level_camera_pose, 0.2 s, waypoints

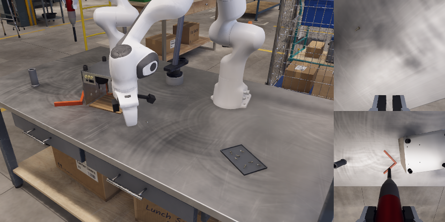R -423 198 1330, 0 100 0, 81 0 -58, 34. L -150 545 955, -1 98 21, 27 21 -94, 8. Camera 1408, 0 48 88, 100 0 0
R394550582500600500581500442034 L462636489499598521527521406008

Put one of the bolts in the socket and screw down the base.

R394549582500600500581500442000 L464637492500598518512517402009
